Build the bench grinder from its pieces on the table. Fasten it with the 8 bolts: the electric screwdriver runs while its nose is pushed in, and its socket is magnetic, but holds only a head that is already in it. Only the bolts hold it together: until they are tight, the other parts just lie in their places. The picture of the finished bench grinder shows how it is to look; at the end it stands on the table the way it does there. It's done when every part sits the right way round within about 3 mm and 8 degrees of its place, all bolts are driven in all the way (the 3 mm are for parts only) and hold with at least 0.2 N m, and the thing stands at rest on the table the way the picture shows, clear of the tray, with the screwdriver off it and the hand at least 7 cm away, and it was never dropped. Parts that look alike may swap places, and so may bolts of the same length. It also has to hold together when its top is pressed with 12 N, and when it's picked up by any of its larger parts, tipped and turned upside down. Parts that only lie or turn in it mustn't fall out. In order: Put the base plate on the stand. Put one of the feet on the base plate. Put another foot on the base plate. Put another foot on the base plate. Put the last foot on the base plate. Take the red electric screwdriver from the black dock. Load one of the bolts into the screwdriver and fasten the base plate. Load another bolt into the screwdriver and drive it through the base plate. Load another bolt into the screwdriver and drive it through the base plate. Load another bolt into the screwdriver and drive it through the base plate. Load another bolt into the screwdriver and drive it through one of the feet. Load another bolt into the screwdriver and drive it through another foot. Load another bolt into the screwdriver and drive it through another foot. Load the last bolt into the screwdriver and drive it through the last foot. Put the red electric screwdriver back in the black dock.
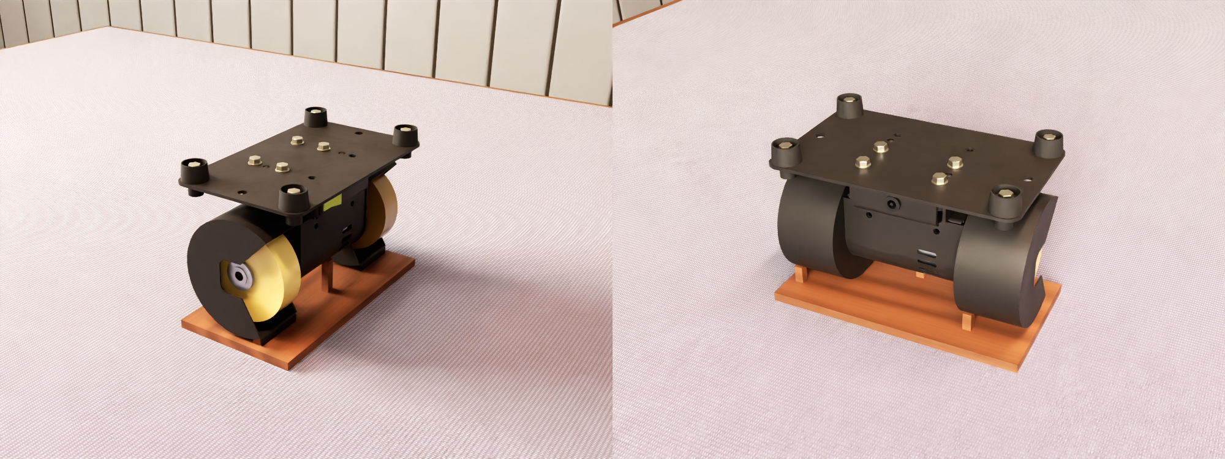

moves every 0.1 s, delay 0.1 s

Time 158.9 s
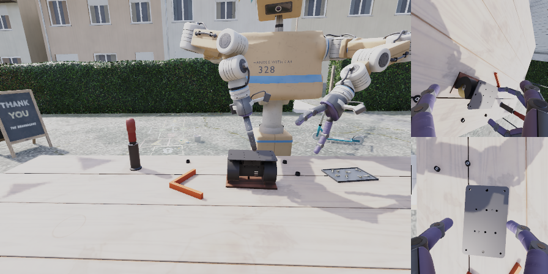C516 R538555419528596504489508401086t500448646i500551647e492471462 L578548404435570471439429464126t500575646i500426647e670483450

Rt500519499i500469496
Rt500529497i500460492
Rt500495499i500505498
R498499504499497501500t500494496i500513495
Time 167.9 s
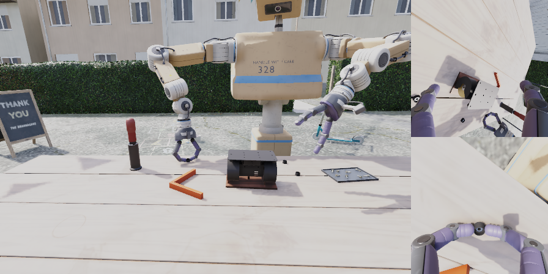C516 R481590463508599488588499548014t500484629i500515630e450484504 L578548404435570471439429464126t500575646i500426647e670483450

R512465487500481500500
R517462481500476500500
R521463475500474500500e511482475
R525466471500473500500
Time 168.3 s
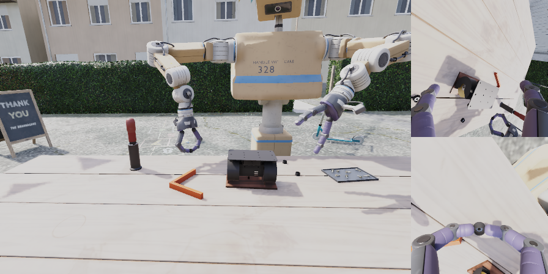C516 R487576456512599490569499572014t500484629i500515630e452477499 L578548404435570471439429464126t500575646i500426647e670483450

R525468468500473500500
R526470466499472500500
R527474466499472499500
R529479465500472499500
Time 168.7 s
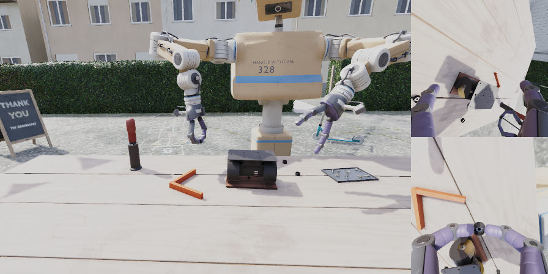C516 R498563441515599495534500594014t500484629i500515630e461471484 L578548404435570471439429464126t500575646i500426647e670483450

R530484464500472500500t500501500e541486461
R531490463499473500500
R532494461498473500500
R529502465499474500500
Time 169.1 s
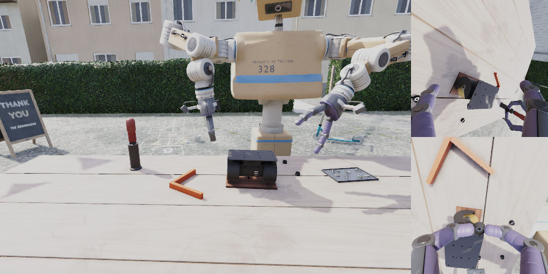C516 R510557425517599502492499600014t500484630i500515630e480466468 L578548404435570471439429464126t500575646i500426647e670483450

R525509470499475500500
R520515477498480500500
R512517487498487500500
R506515494498492500500
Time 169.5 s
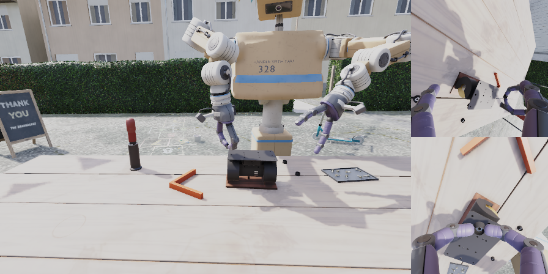C516 R520562412516598507460500591014t500485630i500515630e500472459 L578548404435570471439429464126t500575646i500426647e670483450

R501509499499497500500
R500504501
hold
R500499502
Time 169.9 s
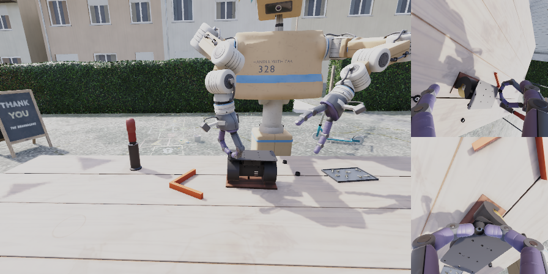C516 R521566411516598507455501589014t500485630i500515630e503474458 L578548404435570471439429464126t500575646i500426647e670483450

hold
hold
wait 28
Ri500499500
R499500503
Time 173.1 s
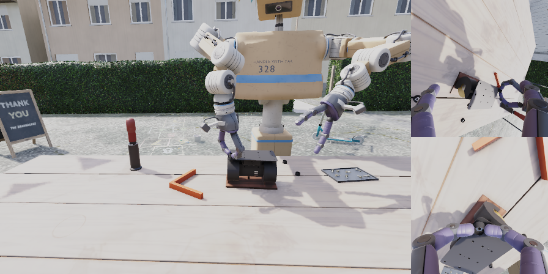C516 R521566410516599507455501590014t500485630i500515630e503474458 L578548404435570471439429464126t500575646i500426647e670483450

R498501504
R499501504
R500502503i500498499
hold
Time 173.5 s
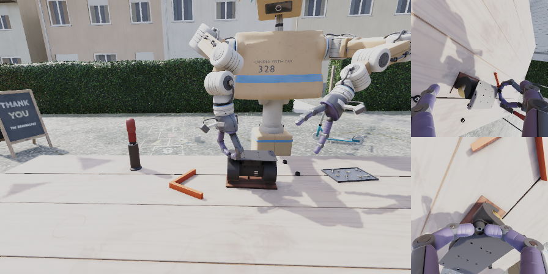C516 R520567411516599507455501590014t500485630i500515631e502475459 L578548404435570471439429464126t500575646i500426647e670483450

hold
hold
hold
R500499502
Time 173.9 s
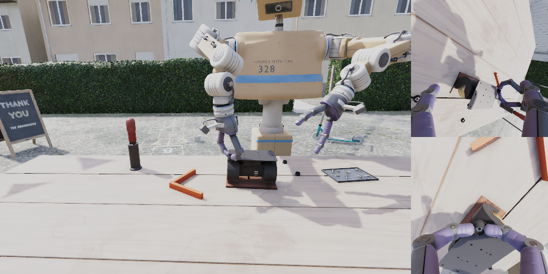C516 R520568411516599507455501590014t500485630i500515630e502475459 L578548404435570471439429464126t500575646i500426647e670483450

hold
hold
hold
hold
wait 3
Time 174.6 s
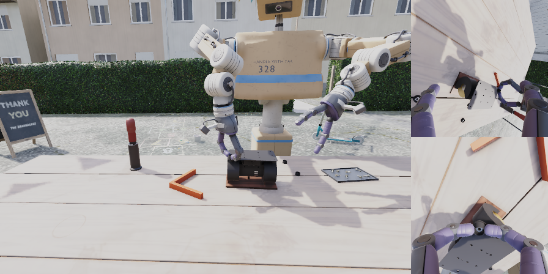C516 R520568411516599507455501590016t500484630i500515631e502475459 L578548404435570471439429464126t500575646i500426647e670483450

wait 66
Ri500499500
hold
Rt500499500i500501500
Rt500498500i500502500
hold
hold
hold
hold
Rt500497500i500503500
R501496503
R501493503500499500500
R500486505499498501500
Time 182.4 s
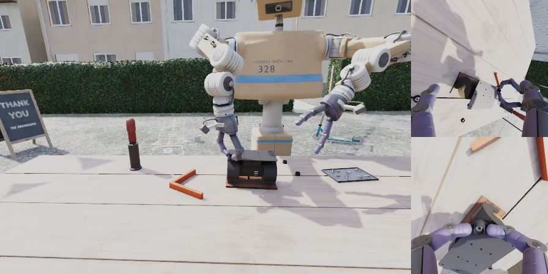C516 R520567411516599507455501589023t500480630i500519631e502474459 L578548404435570471439429464126t500575646i500426647e670483450

R500479510499497501500i500501500
R503473520498495502500
R506470529497492504500
R508477538497490505500
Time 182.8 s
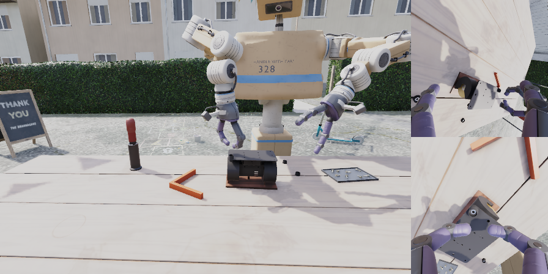C516 R521556418511599504448502585024t500480630i500520631e492464463 L578548404435570471439429464126t500575646i500426647e670483450

R510487544497490505500
R511501547497490505500
R510513548497489505500
R508523544497489504500
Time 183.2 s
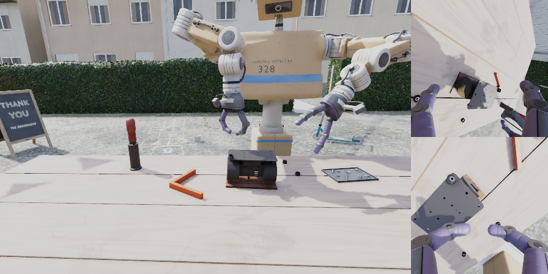C516 R525556437503600499435503576024t500480630i500520631e485461467 L578548404435570471439429464126t500575646i500426647e670483450

R508529540497489504500
R508534534497490505500
R509538529496490505500
R507541526496490504500
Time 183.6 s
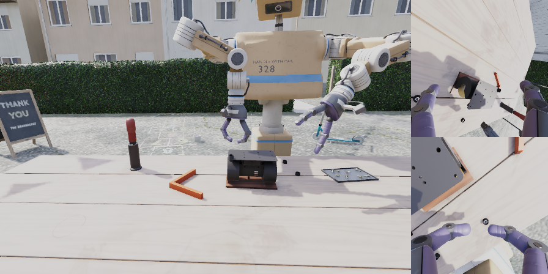C516 R529571452496600494424501565024t500480630i500520631e488470463 L578548404435570471439429464126t500575646i500426647e670483450

R505542524497491504500e520531491
R502534517497493503500
R502526511497495502500e505530500
R501516506
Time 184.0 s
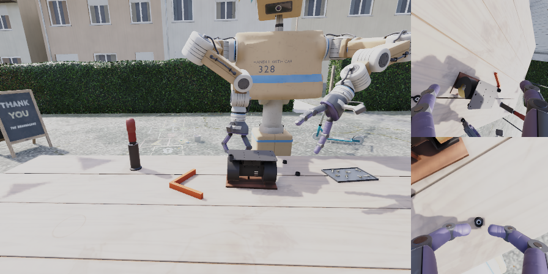C516 R530587459492599489417500556024t500480630i500520631e494483461 L578548404435570471439429464126t500575646i500426647e670483450

R500508502
hold
hold
R500499501
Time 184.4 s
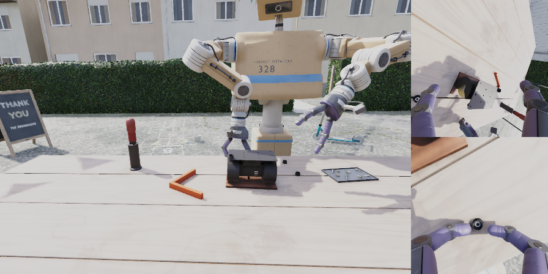C516 R530590459492599489417500555024t500480630i500520631e494486461 L578548404435570471439429464126t500575646i500426647e670483450

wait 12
R501499500
R501500499
R501502499
R501505500
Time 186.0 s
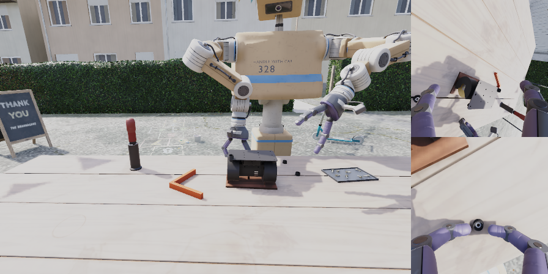C516 R530590459492599489417500555024t500480630i500520631e495487461 L578548404435570471439429464126t500575646i500426647e670483450

R500506501
R500505501
hold
hold
